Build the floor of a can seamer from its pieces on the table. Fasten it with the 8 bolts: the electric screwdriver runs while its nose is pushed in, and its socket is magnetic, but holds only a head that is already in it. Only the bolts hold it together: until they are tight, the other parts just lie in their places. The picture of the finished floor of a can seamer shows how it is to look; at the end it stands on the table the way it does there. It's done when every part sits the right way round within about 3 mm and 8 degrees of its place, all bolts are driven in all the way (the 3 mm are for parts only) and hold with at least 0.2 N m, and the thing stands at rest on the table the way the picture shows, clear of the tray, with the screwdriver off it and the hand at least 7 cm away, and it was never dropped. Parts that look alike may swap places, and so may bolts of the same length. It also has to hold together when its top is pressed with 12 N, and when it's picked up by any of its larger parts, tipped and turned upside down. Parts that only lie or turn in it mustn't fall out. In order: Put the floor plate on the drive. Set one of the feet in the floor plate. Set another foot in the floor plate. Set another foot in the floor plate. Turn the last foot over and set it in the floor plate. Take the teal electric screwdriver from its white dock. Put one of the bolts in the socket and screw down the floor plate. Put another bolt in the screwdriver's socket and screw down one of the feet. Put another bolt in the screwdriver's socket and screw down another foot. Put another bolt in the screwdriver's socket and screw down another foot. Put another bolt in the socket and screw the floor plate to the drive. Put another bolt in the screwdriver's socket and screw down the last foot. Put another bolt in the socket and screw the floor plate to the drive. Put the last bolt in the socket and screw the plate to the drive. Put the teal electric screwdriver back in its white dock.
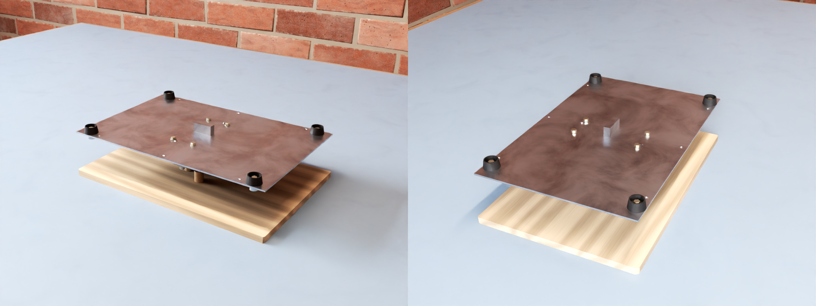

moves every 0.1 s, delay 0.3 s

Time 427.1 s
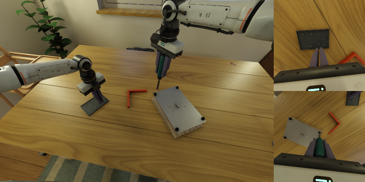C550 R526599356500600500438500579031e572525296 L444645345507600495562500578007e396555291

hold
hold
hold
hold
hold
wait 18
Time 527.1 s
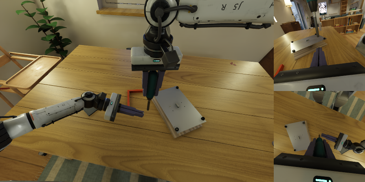C550 R507588316500600499400500492031e577516292 L505631317595529488487501401001e394585273

hold
R500499500
hold
hold
hold
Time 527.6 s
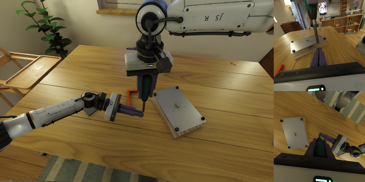C550 R505592317499600500401499486031e576518293 L505631317595529488487501401001e393585273

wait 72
R500503500
R501508499
R501510499e500502500
R501508500
R500505500
R500504499
R500502499500508500500
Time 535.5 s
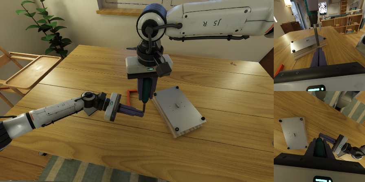C550 R505596317499600500401499486031e576518293 L505631317595529488487501401001e393585273

R500500500500522500500
R500499500499531500500 L500499500
R500499500500534500500
R499499500500534500500e496491499
R500499501500534500500
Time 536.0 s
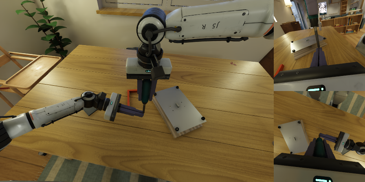C550 R505597317499600500401499514031e576518293 L505631316595530487487501401001e393585273

R500500501500534500500
R500500500500535500500
R500499500500535499500
R499499500500534500500e496491497
R500499500500534500500
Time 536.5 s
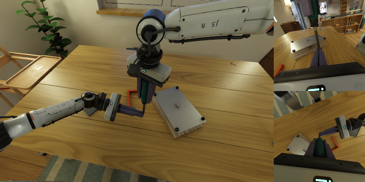C550 R505598317499600500425499566031e575516293 L505631317595530488487501401001e393585273

R500498500500534500500
R500498500500534500500
R500499500500535500500
R500499500500535499500
R500499500500534499500e495490497
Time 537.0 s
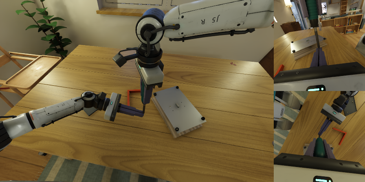C550 R505597317499600500481500598031e574512292 L505631317595529487486501401001e393585273

R500499500500526500500
R500499500500513500500
hold
hold
hold
